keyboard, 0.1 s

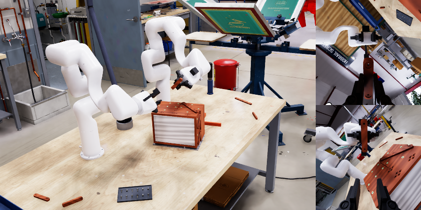R -54 609 1510, 57 15 81, 52 70 -49, 30. L 72 559 1601, -59 2 -81, 58 70 -40, 16. Camera 907, -3 39 92, 100 7 0

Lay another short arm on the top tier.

R> a16 f9 s13 k3 q1 j2 L> d8 f3 s13 i3 l3 x16
